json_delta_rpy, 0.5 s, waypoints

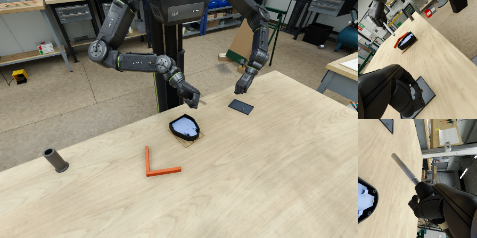R 525 -210 168, 59 -33 -74, 58 81 10, 0, tips 32 55 85, 16 29 61, 4 28 61, -8 24 59, -19 27 57. L 422 157 49, 0 1 -100, -27 96 1, 0, tips 15 -33 90, 16 -43 91, 5 -38 54, -9 -36 48, -18 -34 44. Base. Camera 947 -495 617, -63 34 -70, 49 87 -1

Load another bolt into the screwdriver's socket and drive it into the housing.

{"right": {"position": {"x": -27.7, "y": -0.3, "z": -17.0}, "rotation": {"roll": 16.0, "pitch": 11.2, "yaw": -9.5}, "thumb": {"thumb_x": -3.7, "thumb_y": 6.0, "thumb_z": -4.0}, "index": {"index_x": 0.6, "index_y": 9.9, "index_z": -15.1}, "middle": {"middle_x": -0.3, "middle_y": 7.0, "middle_z": -19.0}, "ring": {"ring_x": -1.8, "ring_y": 12.2, "ring_z": -21.5}, "little": {"little_x": 0.3, "little_y": 5.4, "little_z": -19.5}}, "left": {"position": {"x": 20.1, "y": -47.1, "z": 12.9}, "rotation": {"roll": -0.8, "pitch": -0.2, "yaw": 20.5}, "thumb": {"thumb_x": 0.1, "thumb_y": -2.8, "thumb_z": -1.5}, "index": {"index_x": 0.5, "index_y": 3.8, "index_z": -2.9}, "middle": {"middle_x": -0.1, "middle_y": 0.4, "middle_z": 0.3}, "ring": {"ring_x": 0.3, "ring_y": 0.2, "ring_z": -0.2}, "little": {"little_x": 0.5, "little_y": 0.2, "little_z": 0.6}}, "base": {"forward": -0.1, "left": 0.9, "turn_left": 0.0}}
